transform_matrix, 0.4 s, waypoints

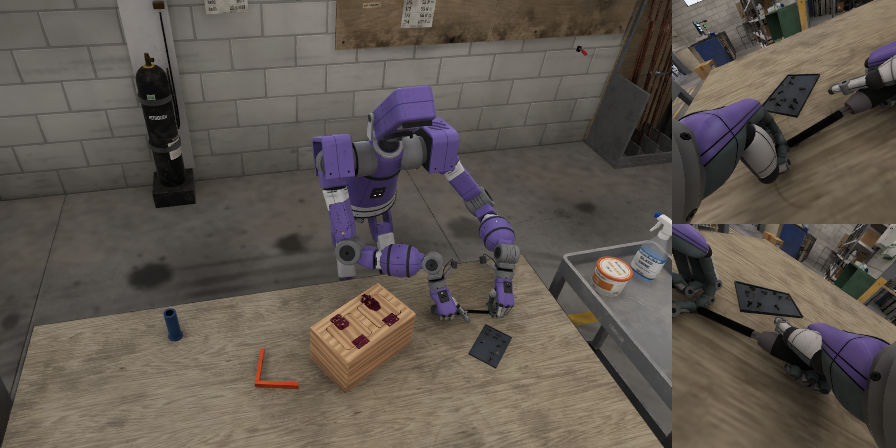R 493 121 -13, 1 11 -99, 100 1 1, 0, tips 65 96 78, 21 30 73, 6 27 61, -11 24 59. L 508 281 -4, 0 -27 -96, -100 8 -2, 0, tips 17 -40 106, 19 -54 108, 7 -44 74, -10 -40 66. Base. Camera 1488 -603 1386, -73 22 -64, 27 96 3
right matrix: -0.014 1.000 0.009 0.493 0.993 0.013 0.115 0.121 0.115 0.011 -0.993 -0.013; gripper: 0.000; thumb: 0.065 0.096 0.078; index: 0.021 0.030 0.073; middle: 0.006 0.027 0.061; ring: -0.011 0.024 0.059
left matrix: -0.085 -0.996 0.001 0.508 -0.960 0.081 -0.268 0.281 0.267 -0.023 -0.963 -0.004; gripper: 0.000; thumb: 0.017 -0.040 0.106; index: 0.019 -0.054 0.108; middle: 0.007 -0.044 0.074; ring: -0.010 -0.040 0.066
base: 0.000 0.000 0.000

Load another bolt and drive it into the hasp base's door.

right matrix: -0.022 1.000 0.002 0.494 0.994 0.021 0.108 0.131 0.108 0.004 -0.994 -0.013; thumb: 0.064 0.095 0.080; index: 0.021 0.030 0.067; middle: 0.006 0.030 0.059; ring: -0.011 0.027 0.053
left matrix: -0.085 -0.996 0.000 0.509 -0.960 0.082 -0.269 0.281 0.268 -0.023 -0.963 -0.007; thumb: 0.019 -0.043 0.105; index: 0.020 -0.050 0.106; middle: 0.007 -0.044 0.071; ring: -0.010 -0.040 0.065
